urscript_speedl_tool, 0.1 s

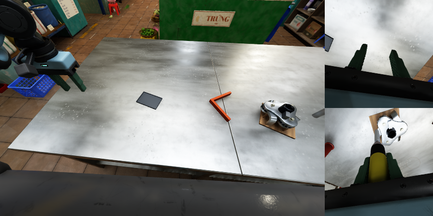R 547 186 213, 11 98 14, -83 1 56, 32. L -316 288 293, 0 100 1, -100 0 4, 49. Base. Camera 459, 0 82 58, 100 0 0

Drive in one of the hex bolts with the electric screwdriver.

speedl(in_tool([0.019, 0.073, 0.065, 0.00, 0.00, 0.00]), a=5) # right
rq_move(253) # right
speedl(in_tool([0.000, 0.000, 0.000, 0.00, 0.00, 0.00]), a=5) # left
rq_move(140) # left
set_base([0.000, 0.000, 0.00])
